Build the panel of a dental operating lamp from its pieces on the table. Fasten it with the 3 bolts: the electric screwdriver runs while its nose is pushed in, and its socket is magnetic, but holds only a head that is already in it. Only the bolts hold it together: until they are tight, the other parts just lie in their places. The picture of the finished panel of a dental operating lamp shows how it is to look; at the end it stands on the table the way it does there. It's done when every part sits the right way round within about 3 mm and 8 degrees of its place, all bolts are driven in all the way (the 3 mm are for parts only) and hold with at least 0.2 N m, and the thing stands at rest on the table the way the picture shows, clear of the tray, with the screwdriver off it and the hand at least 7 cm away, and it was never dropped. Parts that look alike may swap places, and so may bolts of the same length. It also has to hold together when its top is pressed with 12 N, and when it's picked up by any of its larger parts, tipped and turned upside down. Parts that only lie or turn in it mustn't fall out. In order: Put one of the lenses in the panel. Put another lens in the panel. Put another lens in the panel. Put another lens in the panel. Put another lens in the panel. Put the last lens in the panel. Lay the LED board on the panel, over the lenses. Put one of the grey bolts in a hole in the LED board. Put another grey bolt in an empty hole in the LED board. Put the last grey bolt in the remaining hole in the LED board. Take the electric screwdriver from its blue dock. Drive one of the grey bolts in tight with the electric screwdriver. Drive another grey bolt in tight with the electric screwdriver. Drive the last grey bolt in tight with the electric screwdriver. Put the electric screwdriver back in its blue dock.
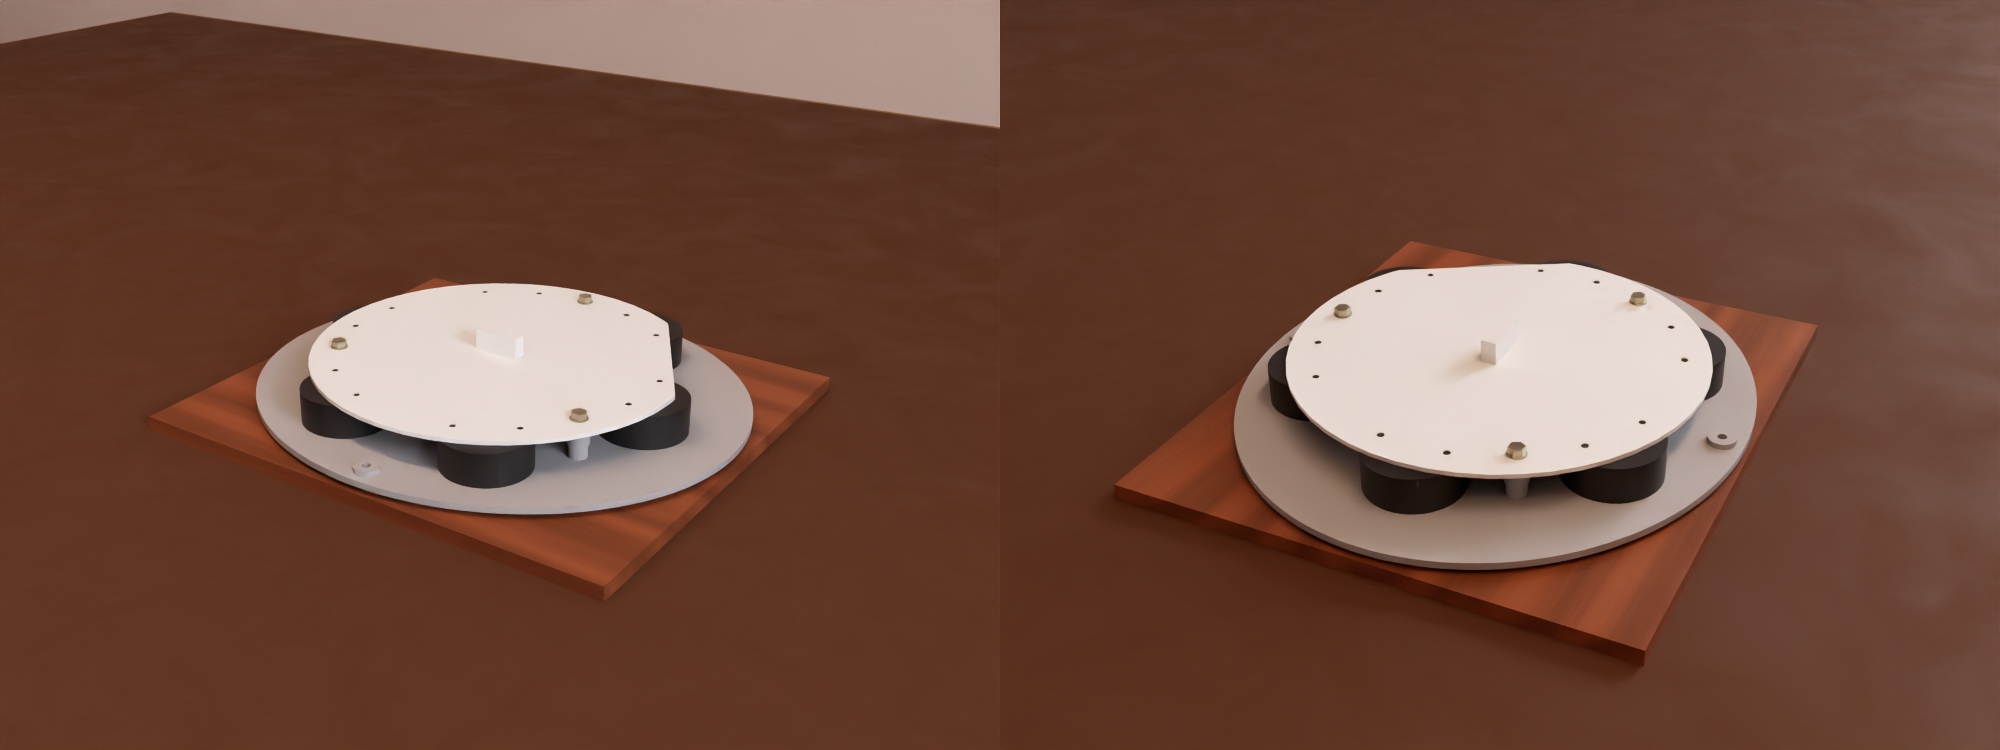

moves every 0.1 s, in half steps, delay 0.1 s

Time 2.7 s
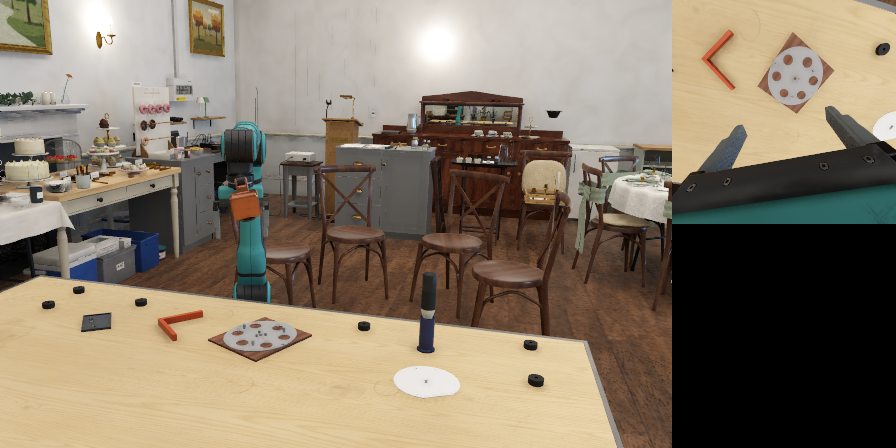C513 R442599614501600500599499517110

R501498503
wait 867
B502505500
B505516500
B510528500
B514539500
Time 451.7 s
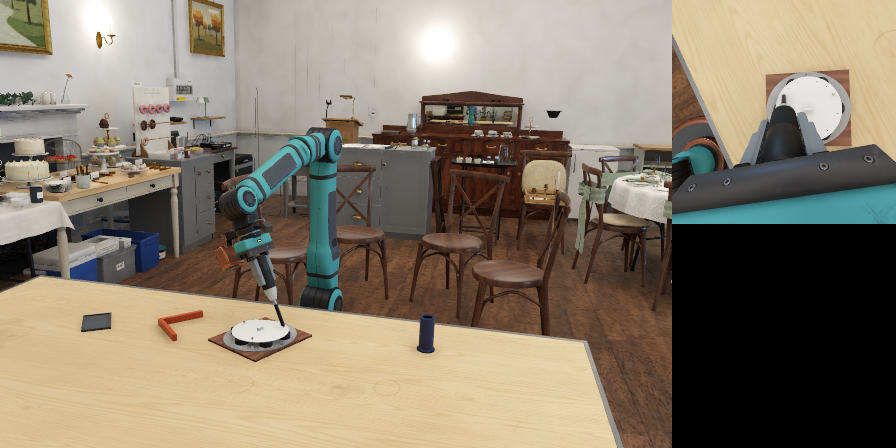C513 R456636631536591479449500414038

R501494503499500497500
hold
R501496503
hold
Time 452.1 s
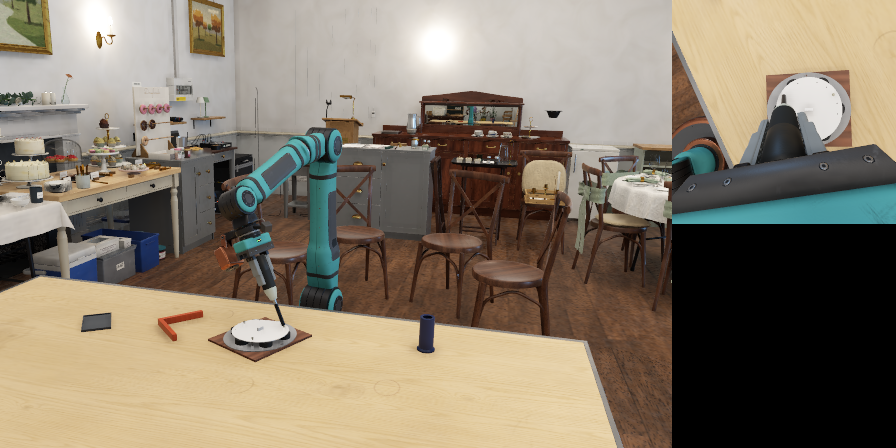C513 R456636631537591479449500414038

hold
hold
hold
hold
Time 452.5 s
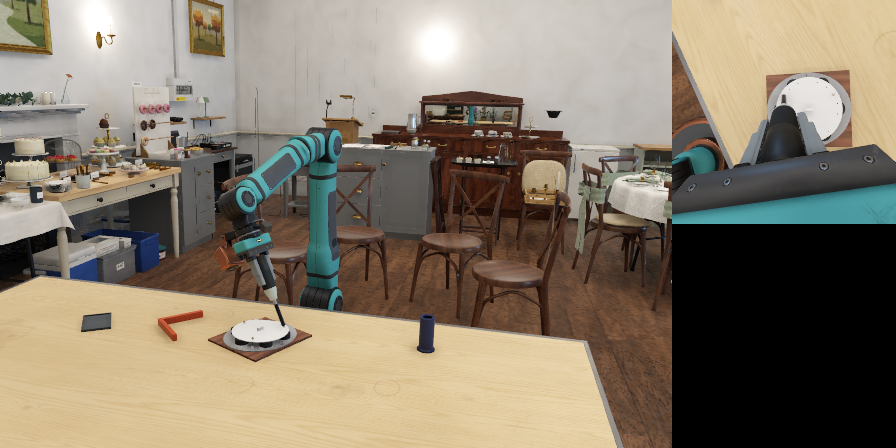C513 R456636631537591479449500414038

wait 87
R501494503
R501488503
R501480503
R492474502501500503500
R482472504503500506500
R473472504507500513500
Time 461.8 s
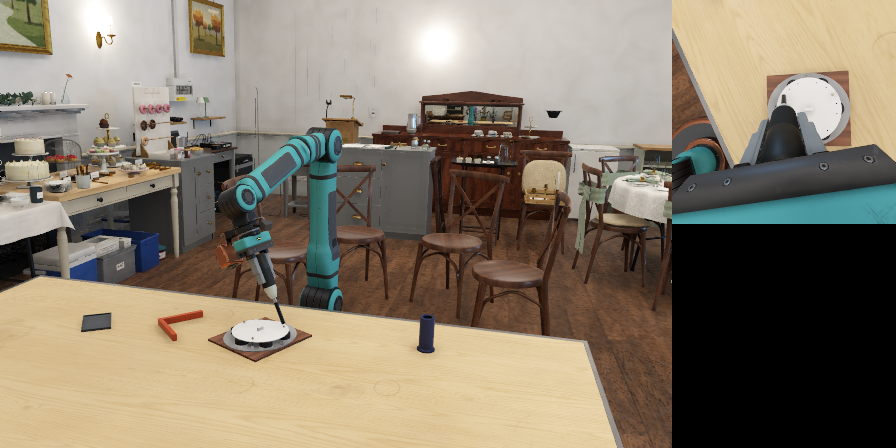C513 R455634631536591479449500414038

R470474502510500519500
R464476499515500526500
R461478497519500533500
R457480495521500536500
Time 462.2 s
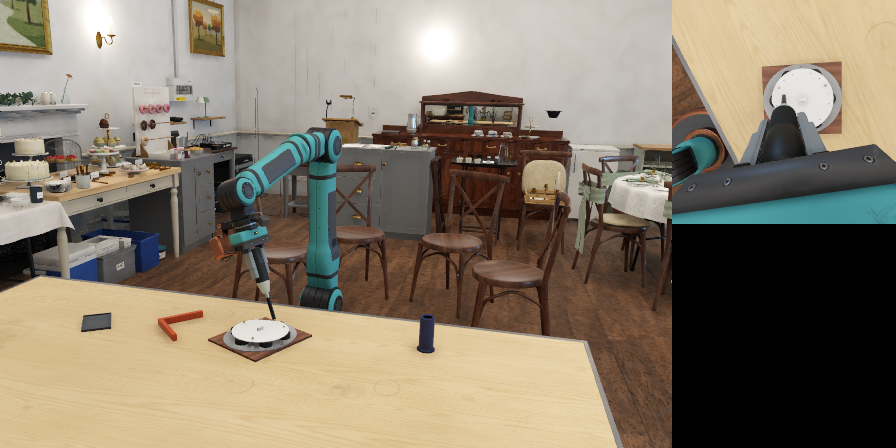C513 R450630631526595485450500414038

R457484495520500538500
R461488497519500533500
R464492499517500527500
R467494503512500520500
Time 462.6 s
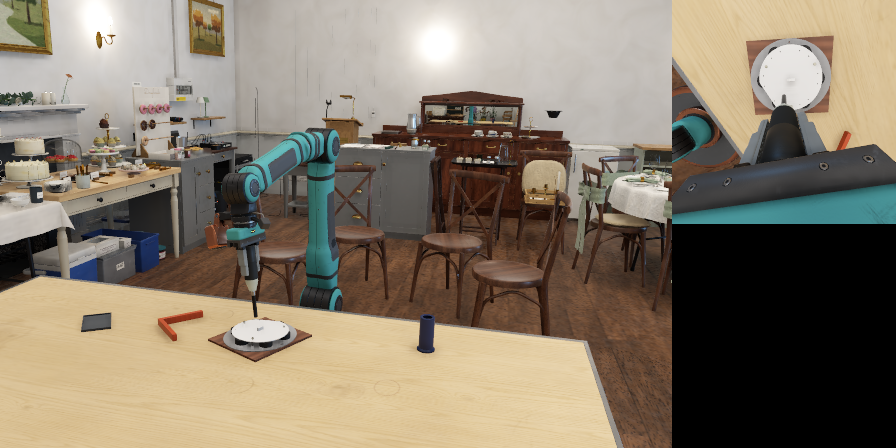C513 R443629630507600497450500414038

R471496503
R482496504
R491496504
hold
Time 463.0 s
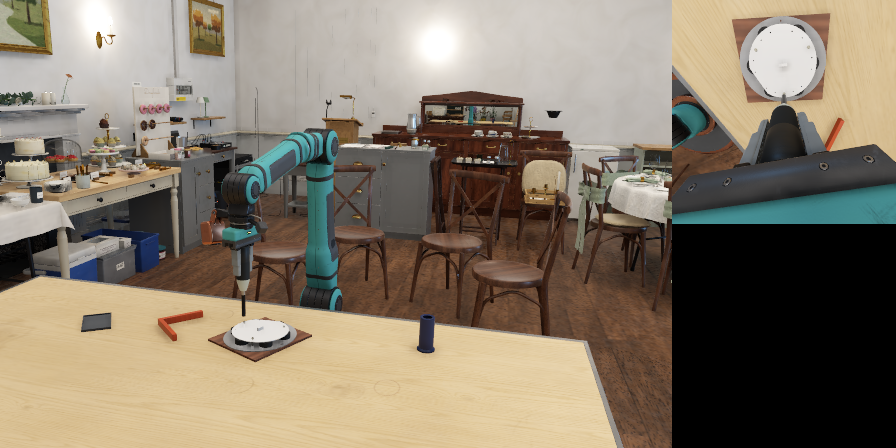C513 R439629630500600500450500414038

hold
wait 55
R502496501
R506502501498500499500
R509506500
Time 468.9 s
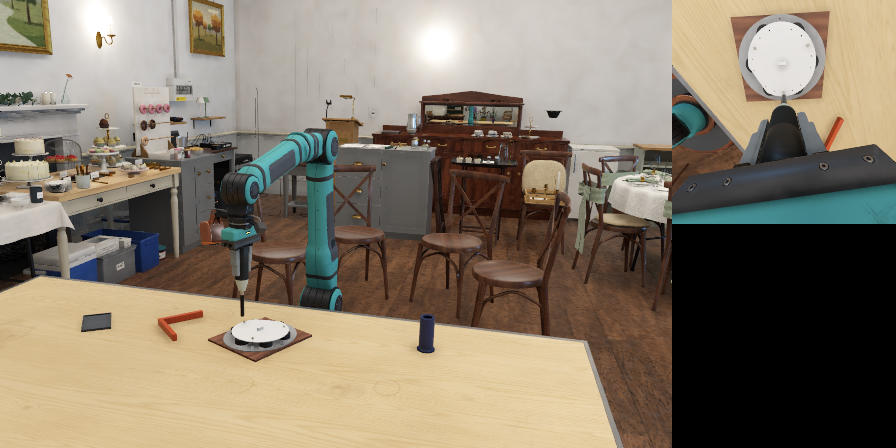C513 R439629630500600500450500414038

R508510502
R506508501498500499500
R504506502
R502504501
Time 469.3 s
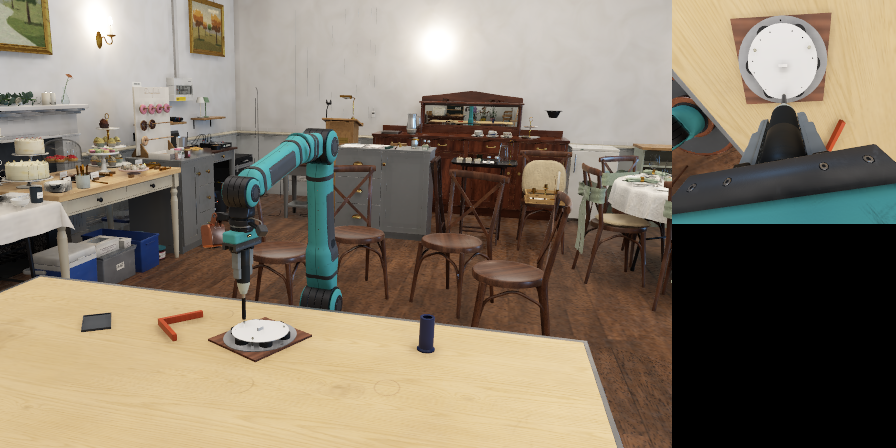C513 R439631630500600500450500414038

R501502503
R501502503
hold
R502498501
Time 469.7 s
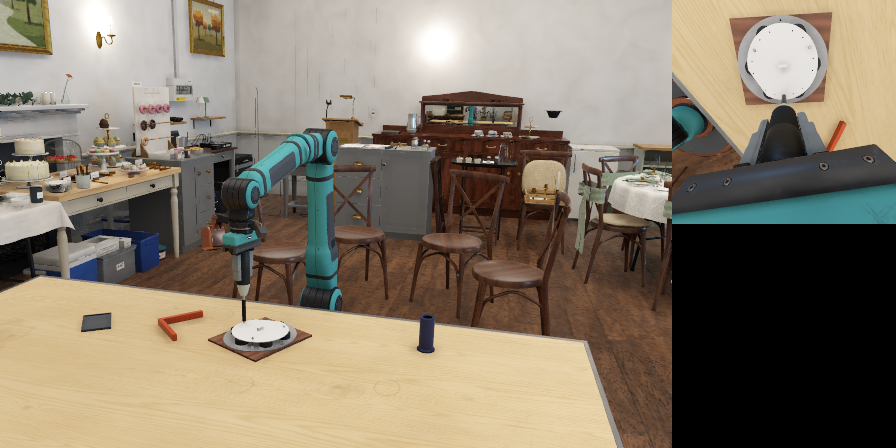C513 R439633630501600499450500414038

hold
R503498499
hold
R504498502
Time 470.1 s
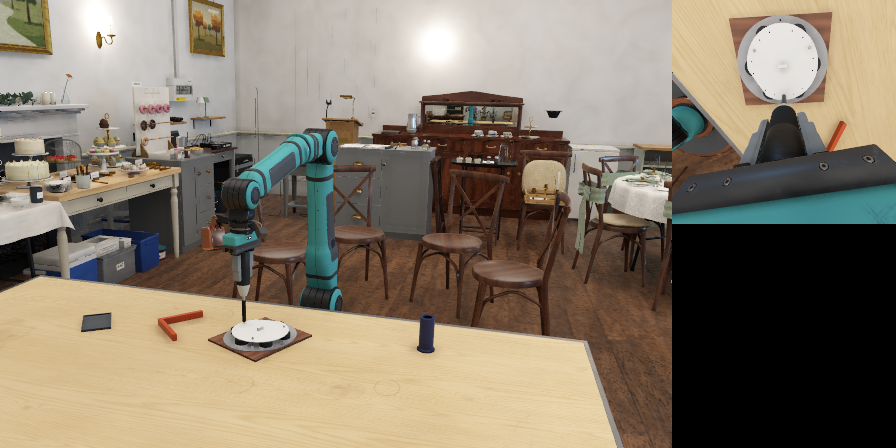C513 R439633630500600500450500414038

R503498504
R500496504
hold
R499496502
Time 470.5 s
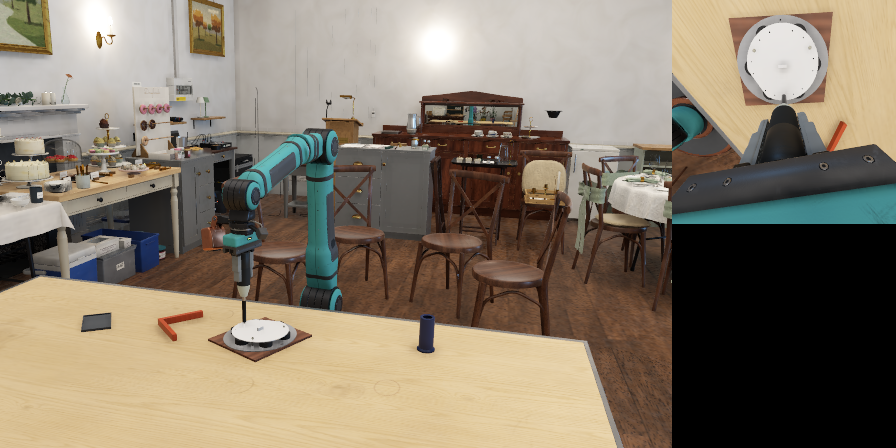C513 R439633630501600499450500414038

hold
R502496501
hold
R504498502
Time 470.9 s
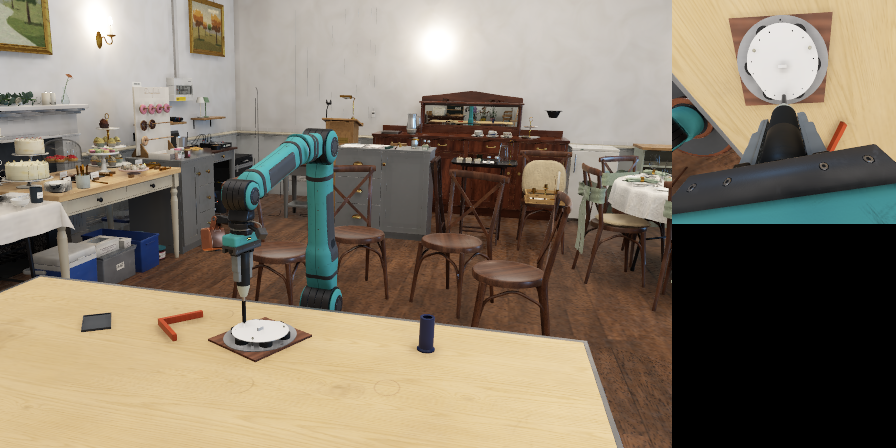C513 R439633630501600500450500414038

hold
hold
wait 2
R501498503
hold
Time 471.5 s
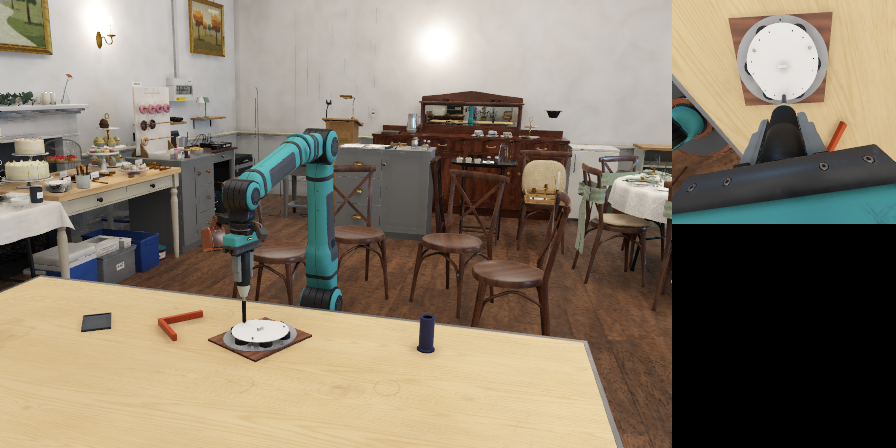C513 R439633630500600500450500414038

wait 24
R502500501
R502504501
R502506501
R502508501
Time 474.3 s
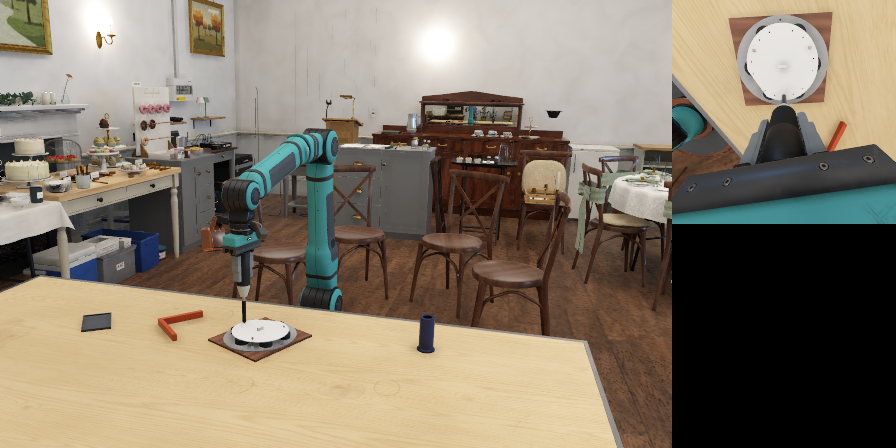C513 R439633630501600500450500414038

hold
R502508501
R502508501
R502508501
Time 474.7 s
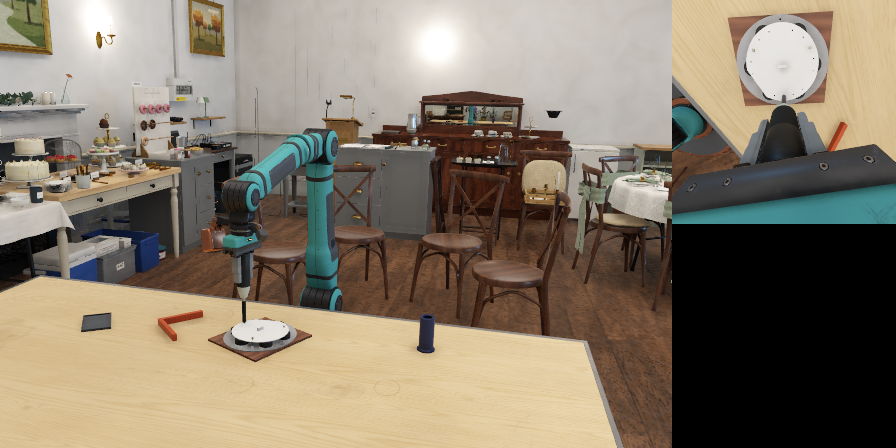C513 R439634630500600500450500414038

R502508501
hold
R502510501
hold
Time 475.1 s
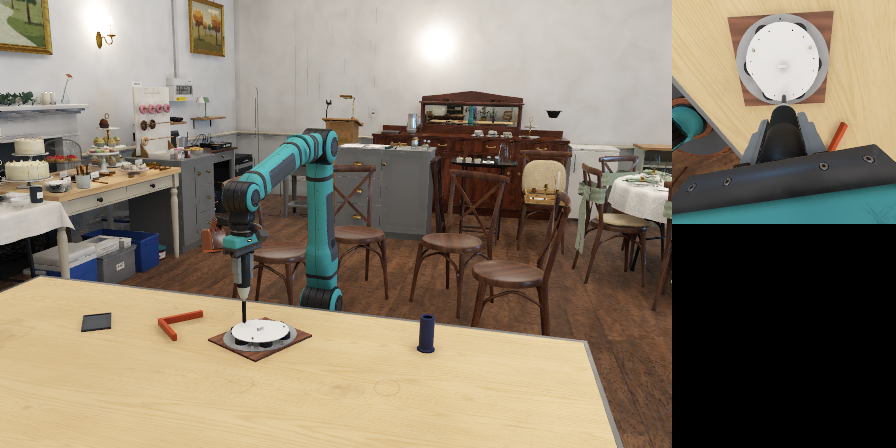C513 R440634630500600500450500414038

hold
hold
R501510503
hold
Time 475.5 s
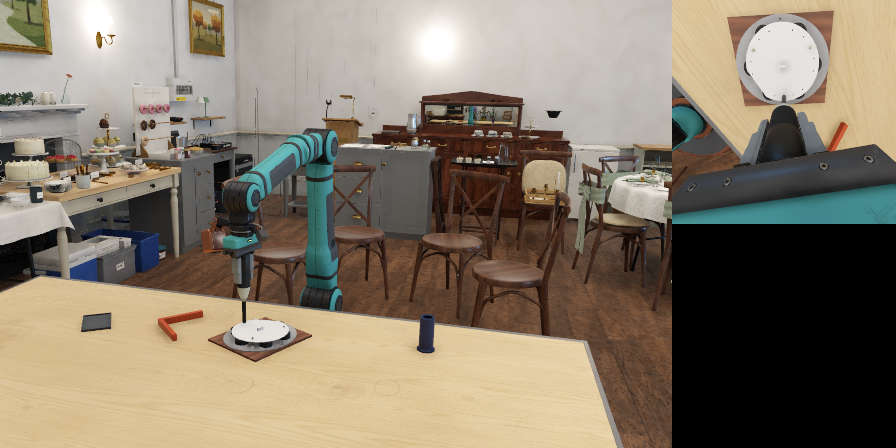C513 R440634630500600500450500414038

R501512503
hold
hold
hold
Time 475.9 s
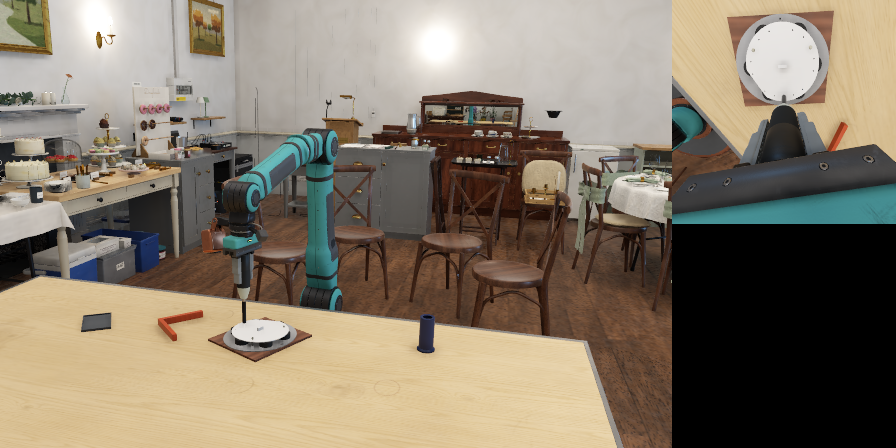C513 R439634630500600499450500414038

hold
hold
hold
hold
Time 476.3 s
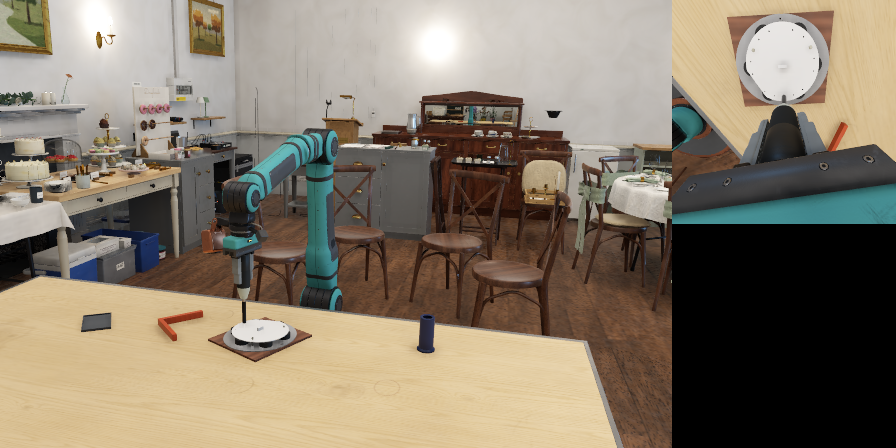C513 R439635630500600499450500414038

hold
hold
hold
hold
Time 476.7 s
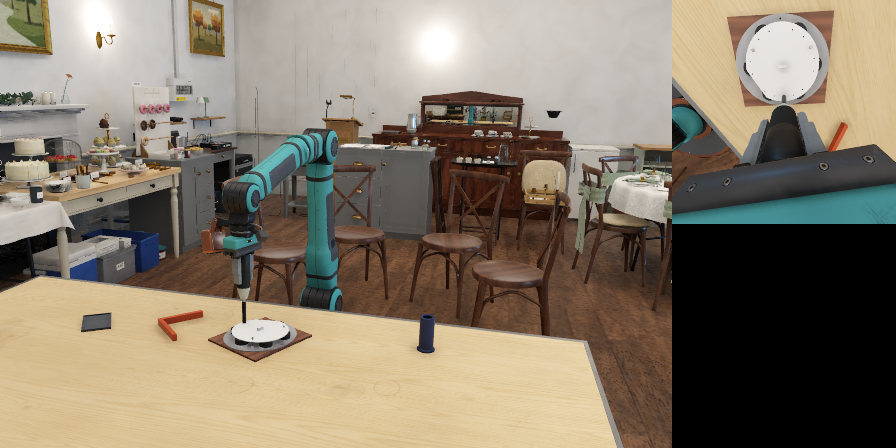C513 R439635630500600500450500414038

hold
hold
hold
hold
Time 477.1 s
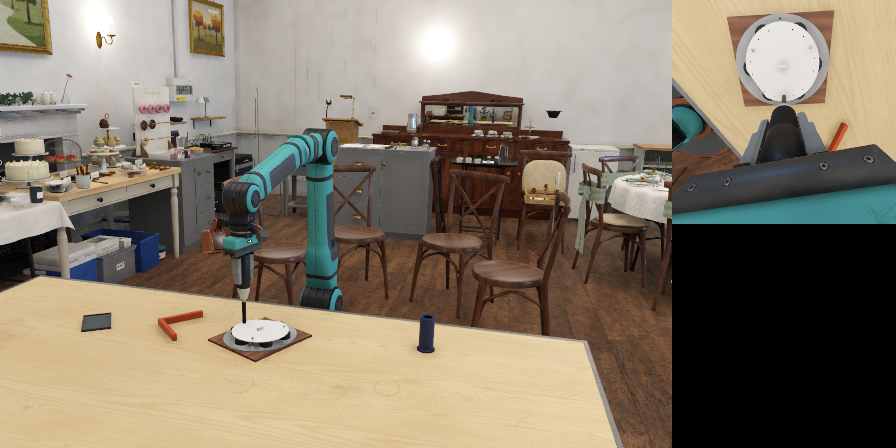C513 R439635630500600500450500414038

hold
hold
hold
hold
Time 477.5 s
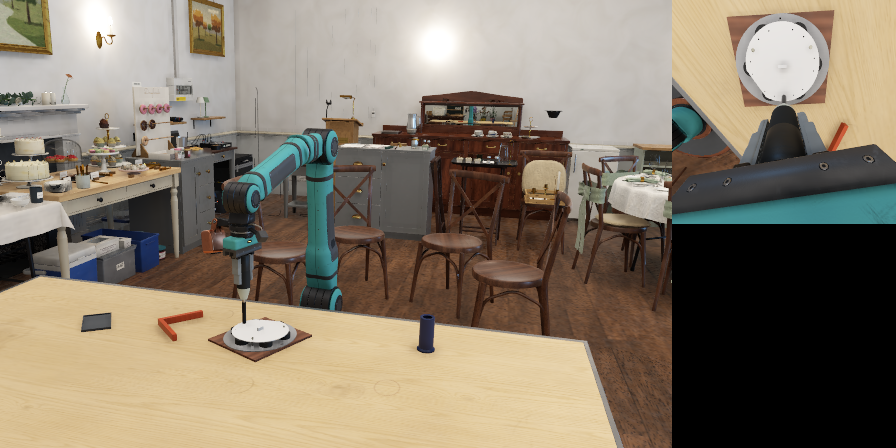C513 R439635630500600500450500414038

hold
hold
hold
hold
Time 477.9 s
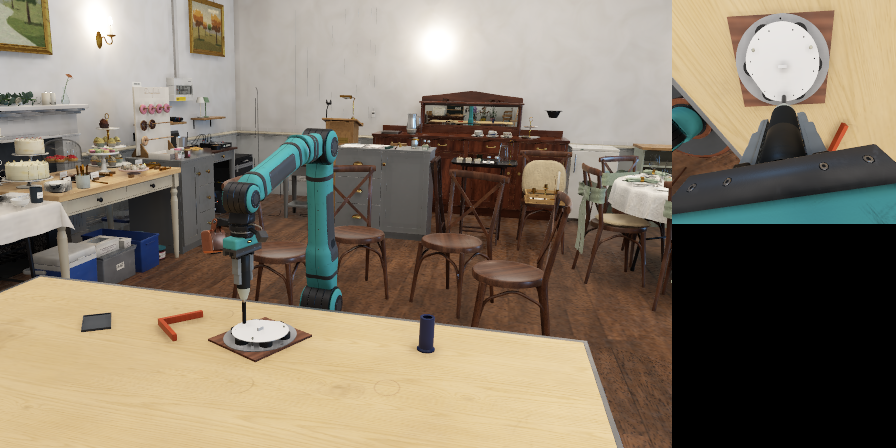C513 R439635630500600500450500414038

hold
hold
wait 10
R501500503
R502494501
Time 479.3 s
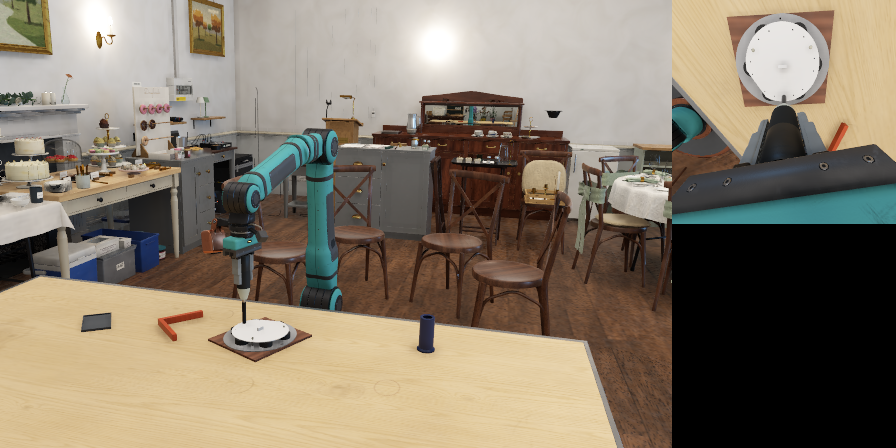C513 R439635630500600500450500414038

R502490501
R502490501
R504494500501500503500
R508496498502500505500
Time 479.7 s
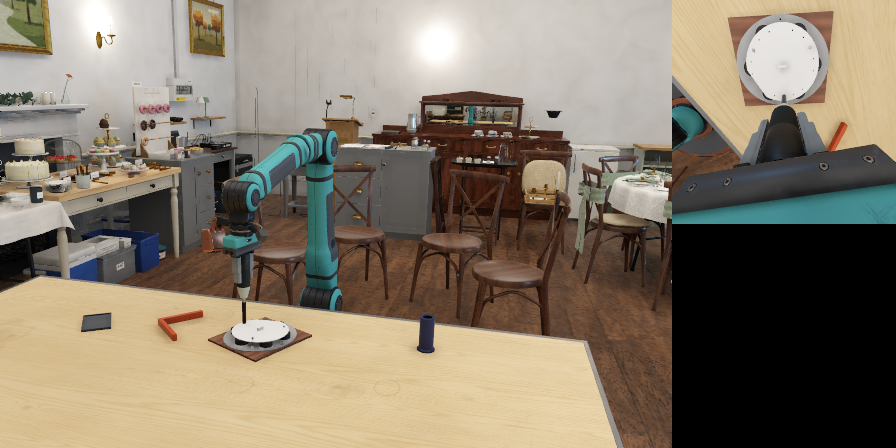C513 R440634630500600500450500414038

R515496494503500511500
R521496491506500515500
R525496487510502519500
R531498485511500522500
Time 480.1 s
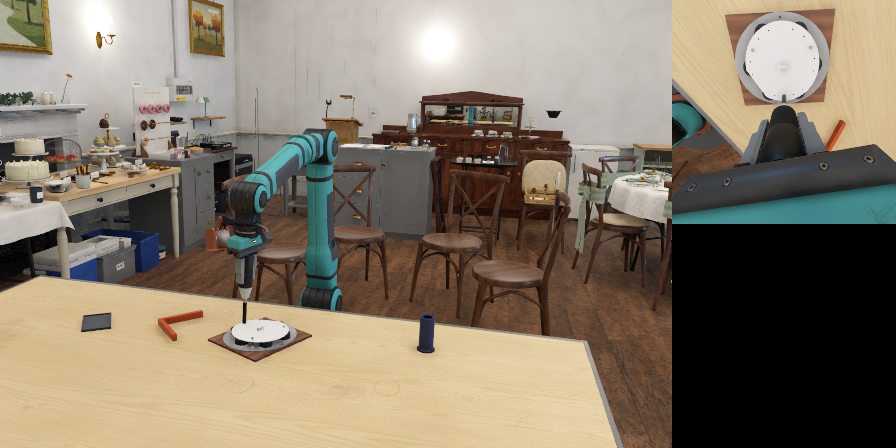C513 R442634628492600505450500414038

R531500485513500523500
R533500486513500523500
R531502485513500523500
R531504485513500523500
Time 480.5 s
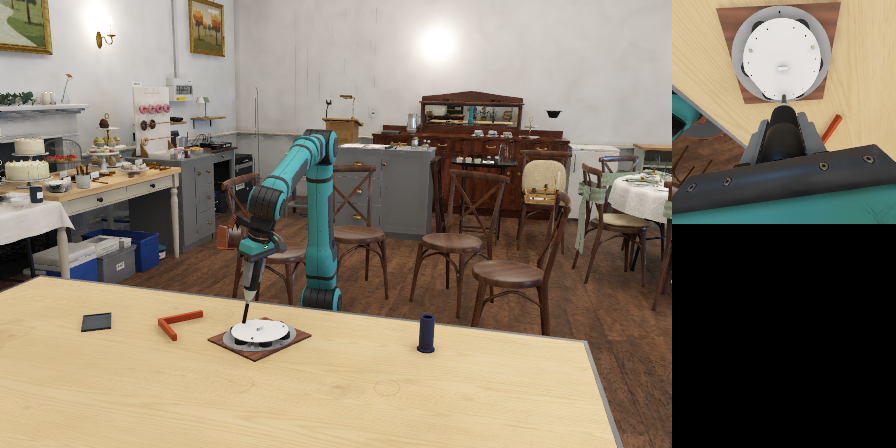C513 R447635626477596513450500414038

R528504486511500522500
R525504488510500519500
R517502493507500513500
R511502497507500508500
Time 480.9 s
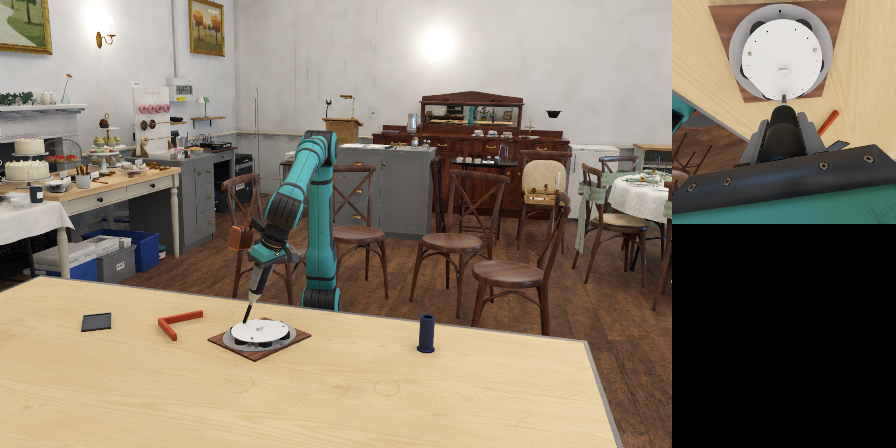C513 R451636624466592519450499413038

R506498501
R504494502
hold
hold
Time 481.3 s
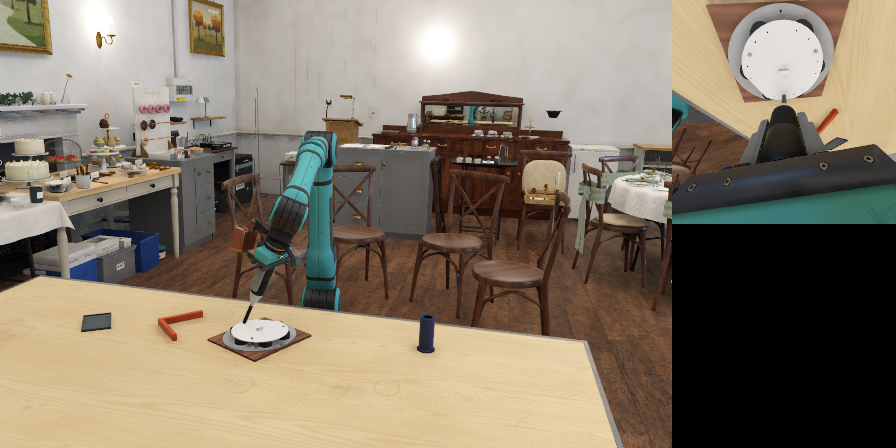C513 R451636623464591521450500413038

hold
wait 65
R501494503
R502486501
R501480498
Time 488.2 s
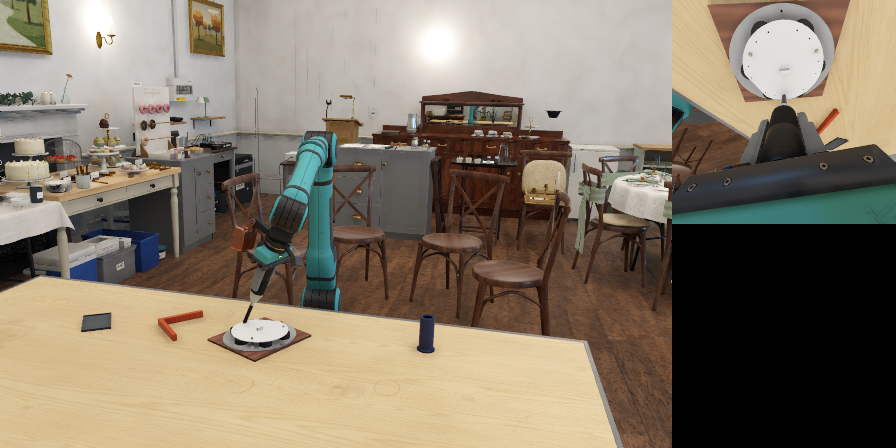C513 R451636623464591521450500413038

R503474490498500499500
R502472480496500495500
R499472472491500486500
R494472465488500480500
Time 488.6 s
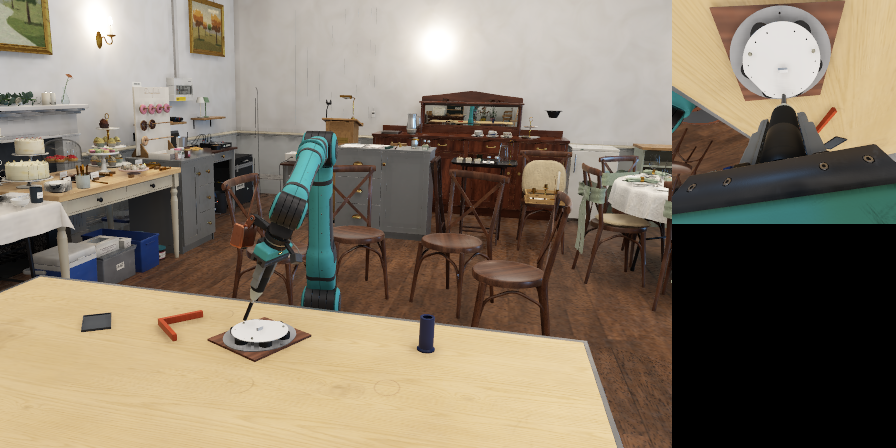C513 R451633621465592520450500413038

R489476458483500473500
R485476451481500467500
R483482448479500464500
R482484449481500464500
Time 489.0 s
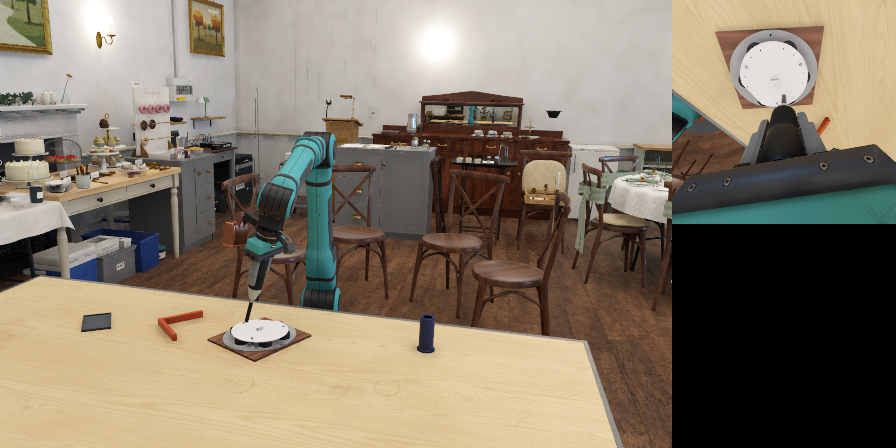C513 R449629614481597512450501414038

R485488453482500470500
R491492459486500476500
R497494464488500484500
R501496473
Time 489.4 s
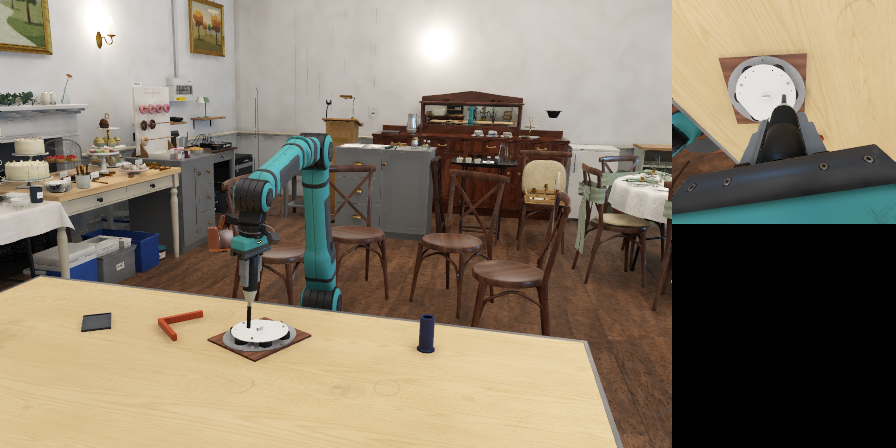C513 R447628606497600503450501413038

hold
hold
hold
hold
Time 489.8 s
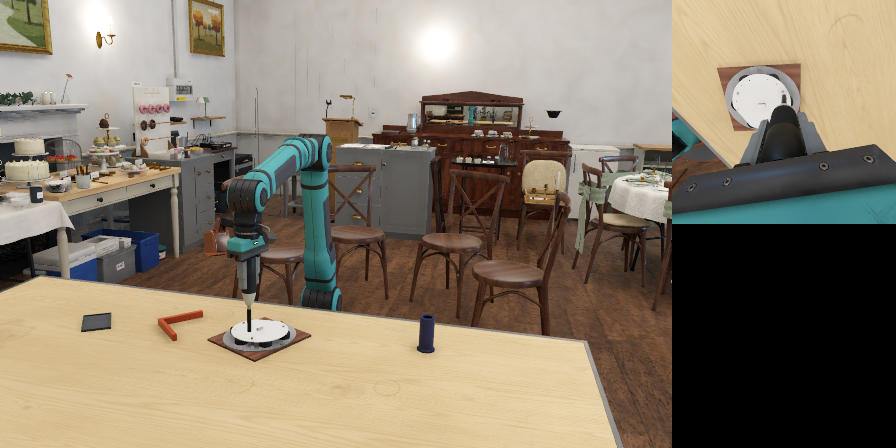C513 R447629603500600500450500414038

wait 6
R502494501501500498500
hold
hold
hold
hold
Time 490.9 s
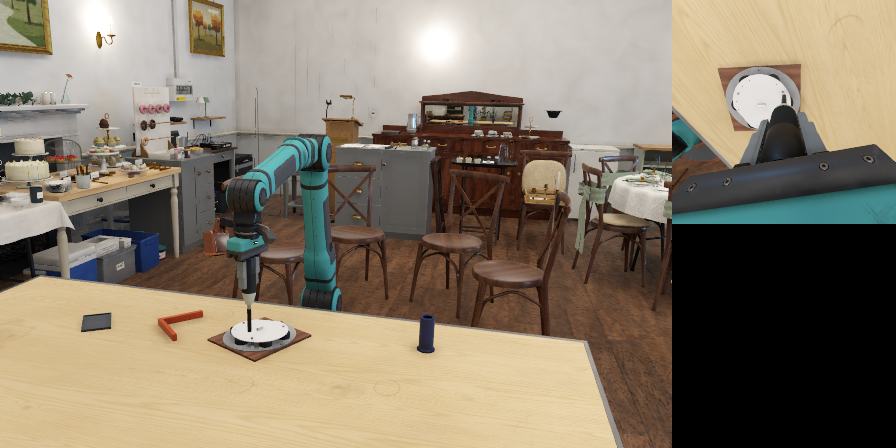C513 R447628603500600501450501414038

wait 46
R504498502
R509504500
R513510498
R511512497
R507510499
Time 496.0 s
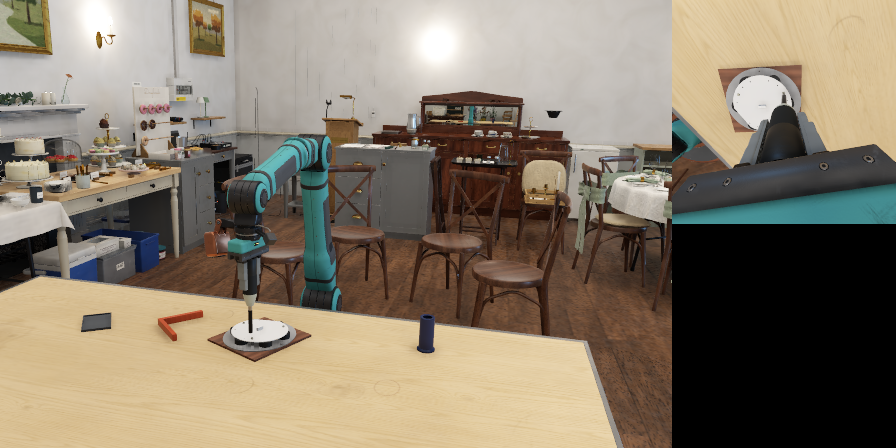C513 R448630603500600501450501413038

R502508501
R501504503
R501502503
R502500501
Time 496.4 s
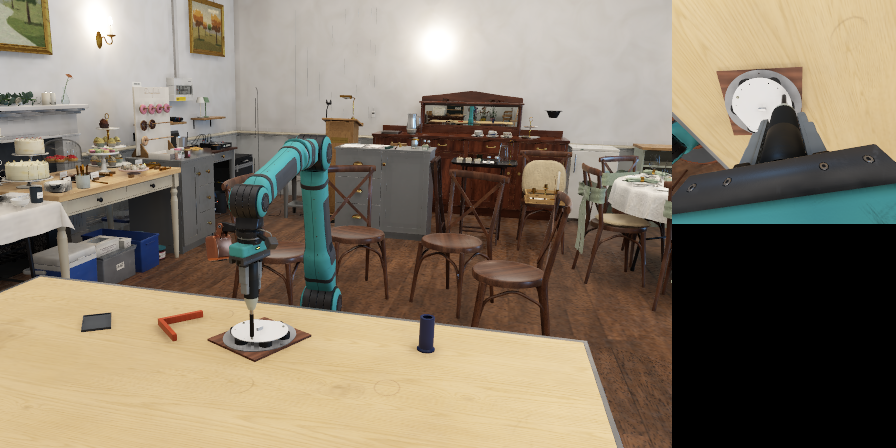C513 R448632602500600501450501414038

R504500502
hold
R504498502
hold
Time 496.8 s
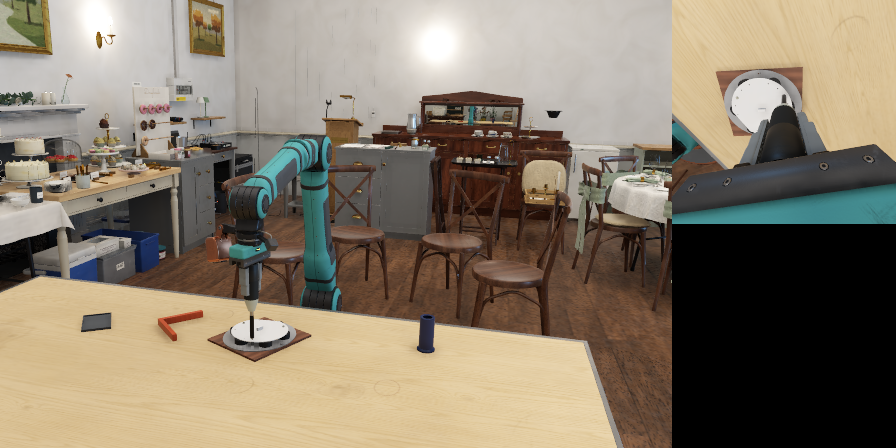C513 R449633602500600501450501414038

R503496504
R500494504
R501494503
R499494502
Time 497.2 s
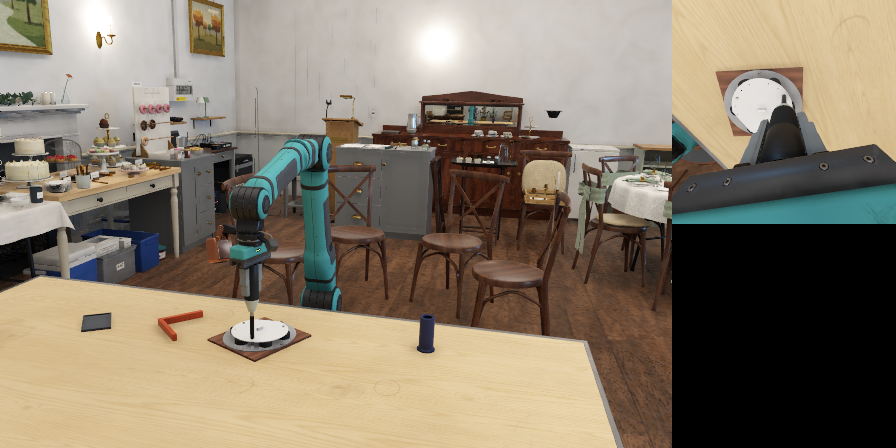C513 R449633603500600501450501414038

R501496498
R503496499
hold
R503496504
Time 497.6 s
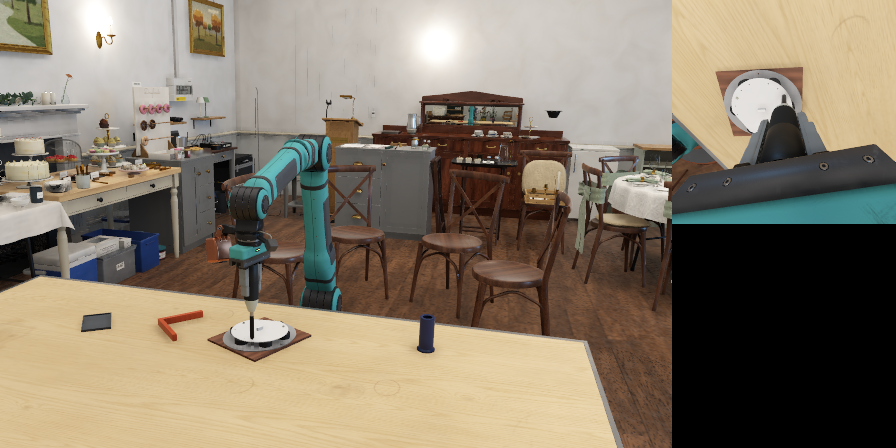C513 R449633602500600501450501414038

hold
R501498503
hold
hold
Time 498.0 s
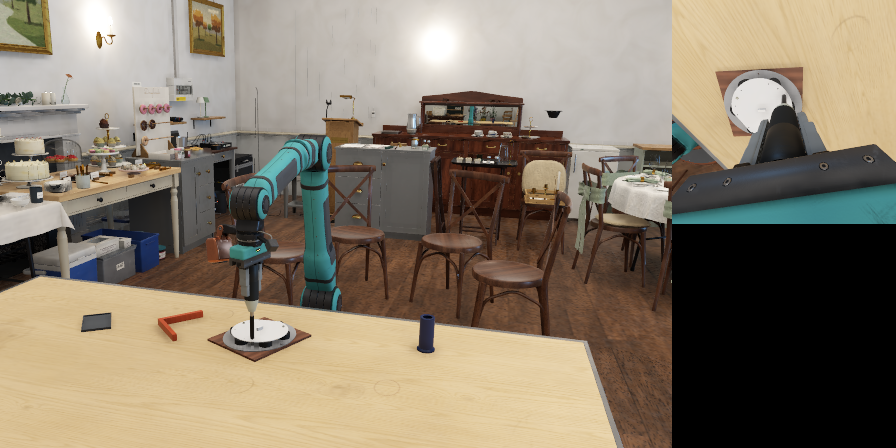C513 R449633602500600501450501414038

hold
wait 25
R502502501
R502504501
R502506501
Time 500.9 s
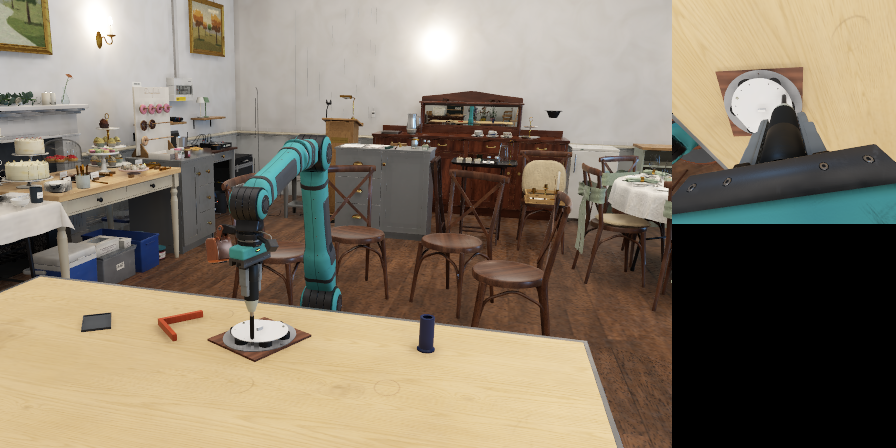C513 R449633602500600501450501414038

R502506501
R502508501
R502508501
R502508501
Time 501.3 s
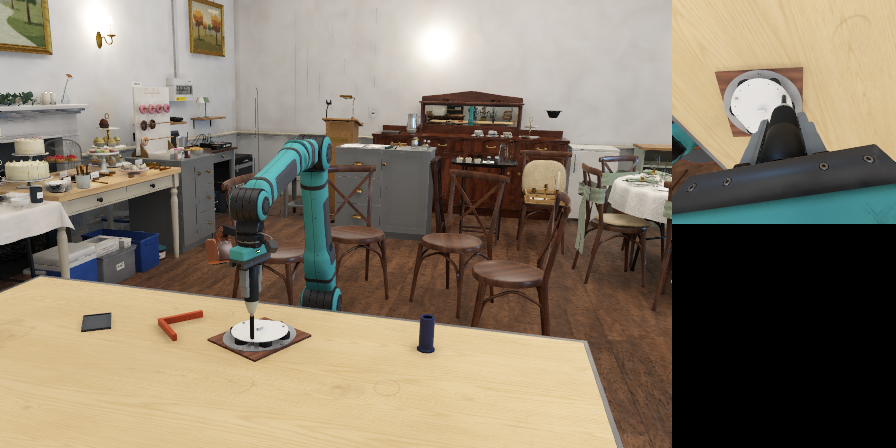C513 R449634602500600501450501414038

R502508501
hold
R502508501
R502510501
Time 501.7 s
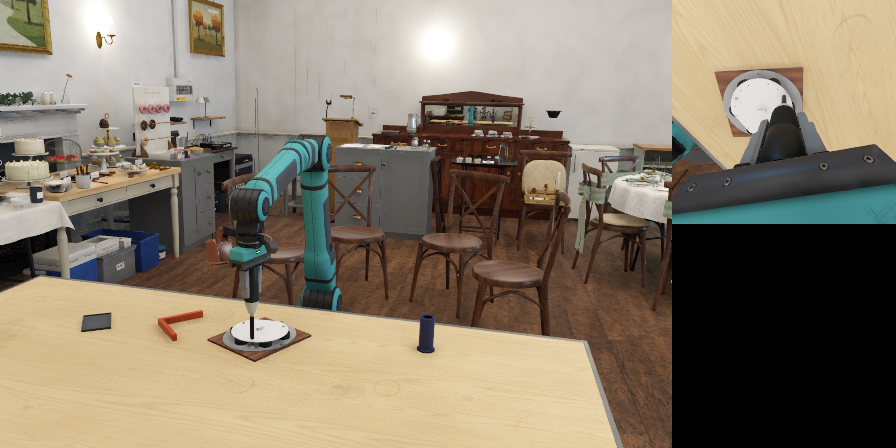C513 R449634602500600501450501414038

hold
hold
R502510501
hold
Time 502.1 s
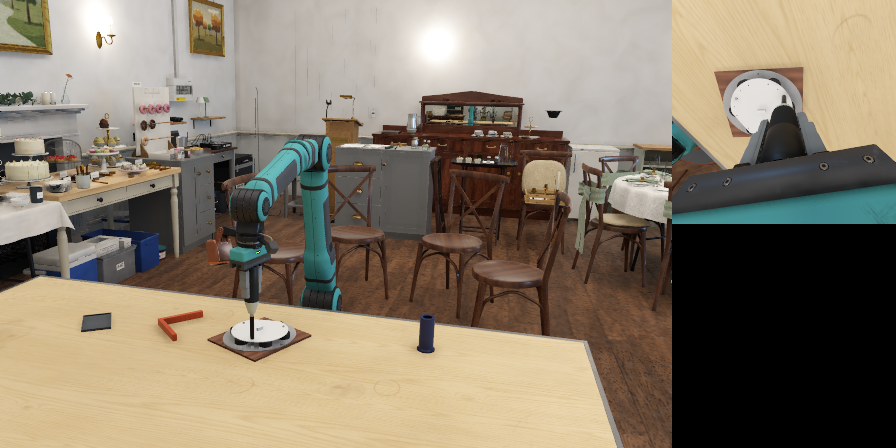C513 R449634602500600501450501414038

hold
R502512501
hold
hold
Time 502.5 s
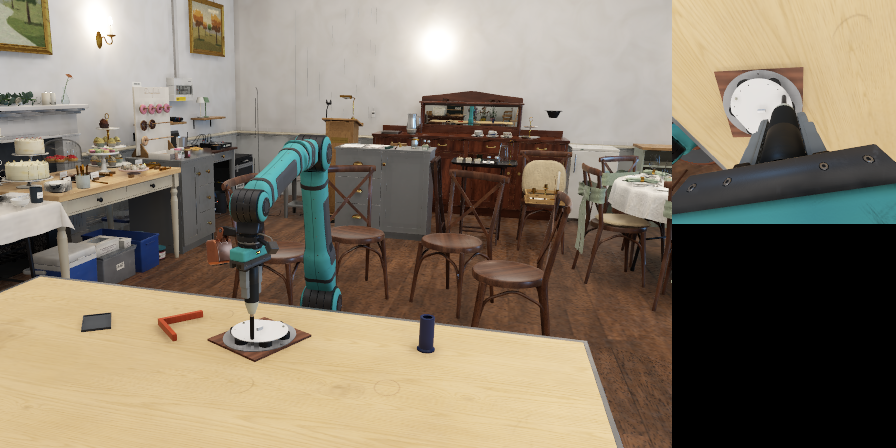C513 R449634602500600501450501414038

R502512501498502499500
hold
hold
R500512500498500499500
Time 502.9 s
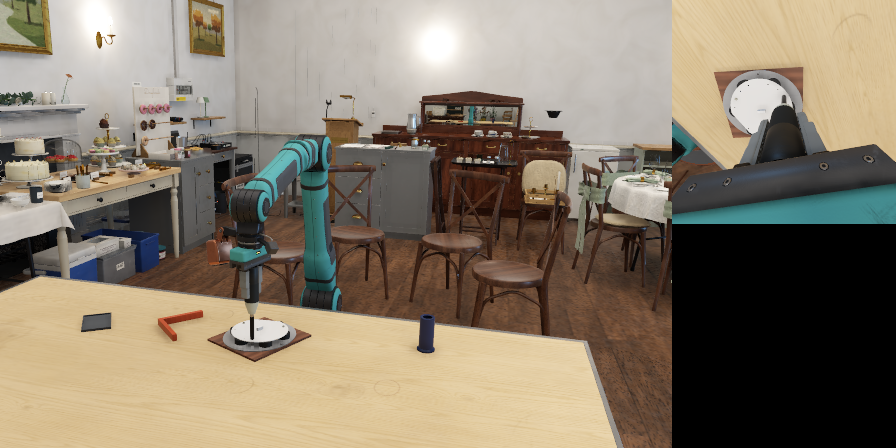C513 R449635602500600501449501414038

hold
hold
R502510501
hold
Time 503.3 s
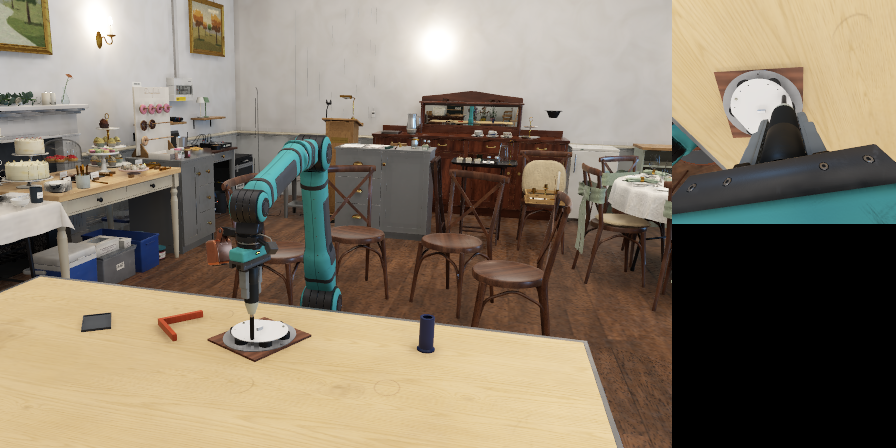C513 R449635602500600501449501414038

R502510501
hold
hold
hold
